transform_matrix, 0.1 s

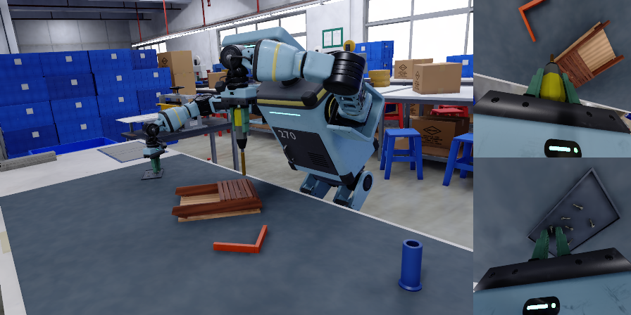R 484 -620 15, 0 0 -100, 89 46 0, 15. L 506 153 317, 0 0 -100, 10 -100 0, 33. Base. Camera 1129 1002 513, -56 -79 -27, -80 59 -8
right matrix: -0.463 0.886 -0.004 0.484 0.886 0.463 0.000 -0.620 0.002 -0.003 -1.000 0.015; gripper: 0.015
left matrix: 0.995 0.096 0.003 0.506 0.096 -0.995 0.000 0.153 0.003 0.000 -1.000 0.317; gripper: 0.033
base: 0.000 0.000 0.000

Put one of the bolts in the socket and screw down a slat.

right matrix: -0.464 0.886 -0.004 0.483 0.886 0.464 0.000 -0.621 0.002 -0.004 -1.000 0.015; gripper: 0.012
left matrix: 0.995 0.096 0.003 0.506 0.096 -0.995 0.000 0.153 0.003 0.000 -1.000 0.318; gripper: 0.000
